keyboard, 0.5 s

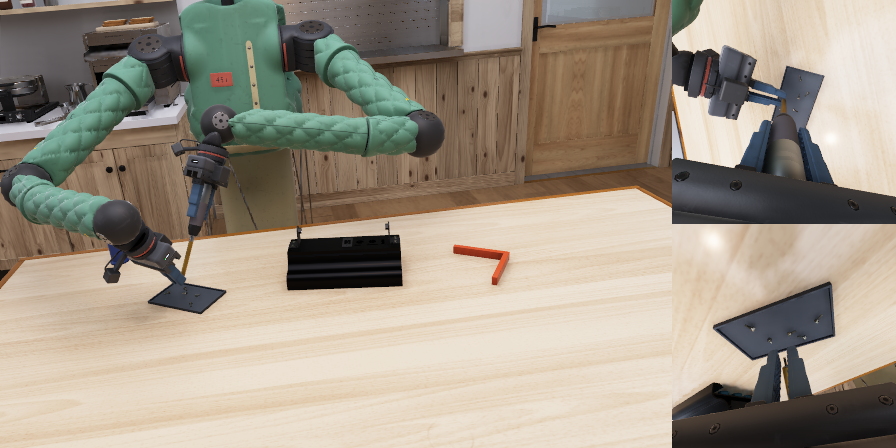R -396 575 1098, 28 86 43, -84 0 55, 9. L -346 455 1174, -30 85 -44, 31 52 80, 31. Base. Camera 635, -3 39 92, 100 8 0

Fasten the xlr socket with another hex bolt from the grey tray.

R> d1 f1 k1 q1 l1 L> d8 r48 w10 i1 e1 l1 x10
